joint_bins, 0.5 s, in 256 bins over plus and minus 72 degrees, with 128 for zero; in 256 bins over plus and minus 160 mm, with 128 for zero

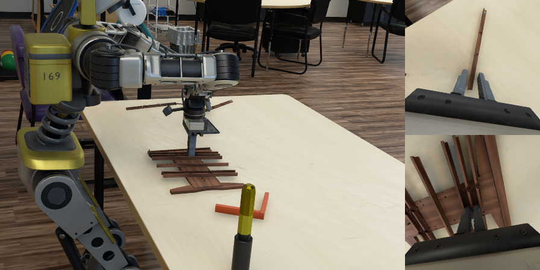R joints 91 8 -116 95 -92 63 -83, 379 8 790, -1 0 -100, 17 99 0, 8. L joints 79 46 -112 52 -112 38 61, 622 484 778, 48 31 -82, 54 -84 0, 24. Torso joints 379. Base. Camera -263 -1587 1481, 37 86 -34, 93 -37 7

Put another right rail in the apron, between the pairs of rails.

135 130 133 133 134 134 128 20 127 128 128 128 128 128 129 0 128 128 128 128
